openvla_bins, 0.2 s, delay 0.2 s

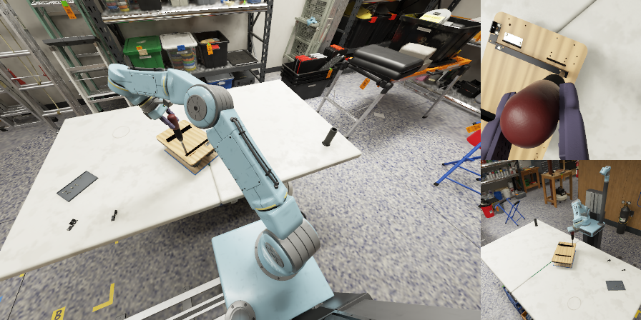R -269 -137 631, 49 59 65, -12 78 -62, 34. Base. Camera 704, 0 -62 -78

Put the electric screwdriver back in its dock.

128 128 128 128 128 128 90 128 128 128
